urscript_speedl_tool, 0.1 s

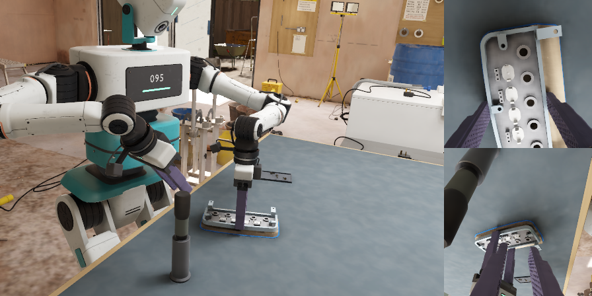R -75 393 842, 42 77 48, -75 0 66, 32. L 86 535 971, 1 100 -1, 12 1 99, 82. Base. Camera 566, 2 33 95, 100 -6 0

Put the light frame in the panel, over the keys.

speedl(in_tool([0.000, 0.000, 0.000, 0.00, 0.00, 0.00]), a=5) # right
rq_move(191) # right
speedl(in_tool([0.000, 0.000, 0.000, 0.04, -0.03, 0.00]), a=5) # left
rq_move(64) # left
set_base([0.000, 0.000, 0.00])
